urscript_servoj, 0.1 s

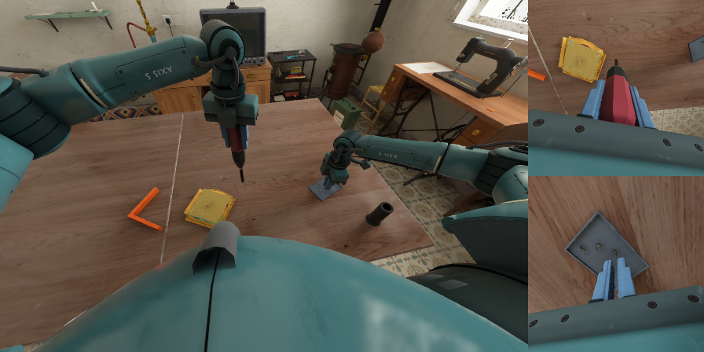R joints 61 58 -84 92 -106 71 134, 448 -330 36, 0 1 -100, -99 14 0, 7. L joints 93 10 -84 82 -88 97 53, 467 -15 280, 1 0 -100, -34 -94 -1, 33. Torso joints 416. Base. Camera 104 -15 579, 62 -12 -77, -20 -98 0
servoj([1.0604, 1.0157, -1.4733, 1.6102, -1.8579, 1.2454, 2.3422]) # right
rq_move(238) # right
servoj([1.6265, 0.1719, -1.4645, 1.4367, -1.5378, 1.6916, 0.9242]) # left
rq_move(177) # left
set_torso([0.416])
set_base([0.000, 0.000, 0.0000])

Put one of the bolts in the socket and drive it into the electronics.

servoj([1.0534, 1.0144, -1.4738, 1.6086, -1.8625, 1.2391, 2.3610]) # right
rq_move(235) # right
servoj([1.6287, 0.1721, -1.4629, 1.4380, -1.5368, 1.6934, 0.9255]) # left
rq_move(255) # left
